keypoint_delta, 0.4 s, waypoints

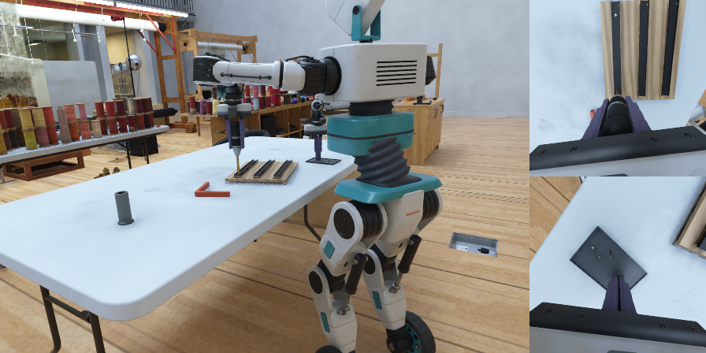R 246 394 1738, 0 100 0, -100 0 1, 2. L -126 258 1435, 0 100 0, 99 0 -13, 37. Base. Camera 409, -1 26 96, 100 5 0

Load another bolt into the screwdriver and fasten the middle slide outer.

R500502500497499500506499500 L500505500473500504527500497 B500500500
